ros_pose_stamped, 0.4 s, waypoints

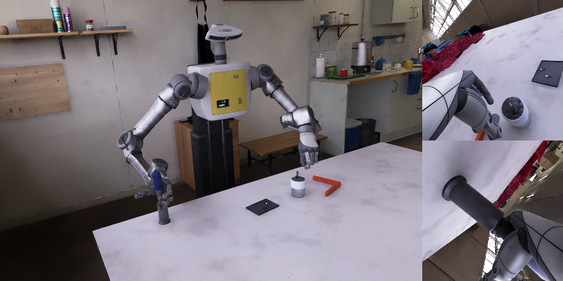R 513 -583 882, 57 -82 -3, 81 57 -10, 89, tips 10 -2 134, 25 103 136, 6 104 135, -12 104 131. L 602 77 883, 0 -8 -100, -91 40 -3, 11, tips 16 -31 122, 18 -70 124, 7 -47 80, -11 -44 71. Base. Camera 1585 -843 1427, -86 42 -29, 46 89 -7
right_pose: {position: {x: 0.5133, y: -0.5832, z: 0.8824}, orientation: {x: 0.297, y: 0.654, z: -0.352, w: 0.600}}
right_gripper: {position: 0.0894}
right_thumb: {thumb_x: 0.0100, thumb_y: -0.0018, thumb_z: 0.1342}
right_index: {index_x: 0.0248, index_y: 0.1033, index_z: 0.1356}
right_middle: {middle_x: 0.0063, middle_y: 0.1042, middle_z: 0.1354}
right_ring: {ring_x: -0.0116, ring_y: 0.1041, ring_z: 0.1311}
left_pose: {position: {x: 0.6021, y: 0.0766, z: 0.8828}, orientation: {x: 0.546, y: -0.837, z: 0.031, w: 0.021}}
left_gripper: {position: 0.0109}
left_thumb: {thumb_x: 0.0165, thumb_y: -0.0313, thumb_z: 0.1225}
left_index: {index_x: 0.0179, index_y: -0.0699, index_z: 0.1236}
left_middle: {middle_x: 0.0069, middle_y: -0.0469, middle_z: 0.0798}
left_ring: {ring_x: -0.0107, ring_y: -0.0436, ring_z: 0.0711}
base: {forward: 0.0000, left: 0.0000, turn_left: 0.000}

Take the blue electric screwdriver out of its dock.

right_pose: {position: {x: 0.5132, y: -0.5835, z: 0.8824}, orientation: {x: 0.295, y: 0.656, z: -0.355, w: 0.597}}
right_gripper: {position: 0.0781}
right_thumb: {thumb_x: 0.0115, thumb_y: 0.0082, thumb_z: 0.1347}
right_index: {index_x: 0.0243, index_y: 0.0829, index_z: 0.1321}
right_middle: {middle_x: 0.0063, middle_y: 0.0947, middle_z: 0.1344}
right_ring: {ring_x: -0.0116, ring_y: 0.0996, ring_z: 0.1311}
left_pose: {position: {x: 0.6025, y: 0.0775, z: 0.8827}, orientation: {x: 0.546, y: -0.837, z: 0.032, w: 0.022}}
left_gripper: {position: 0.0106}
left_thumb: {thumb_x: 0.0163, thumb_y: -0.0320, thumb_z: 0.1225}
left_index: {index_x: 0.0179, index_y: -0.0690, index_z: 0.1235}
left_middle: {middle_x: 0.0068, middle_y: -0.0472, middle_z: 0.0791}
left_ring: {ring_x: -0.0107, ring_y: -0.0439, ring_z: 0.0702}
base: {forward: 0.0002, left: 0.0001, turn_left: 0.000}
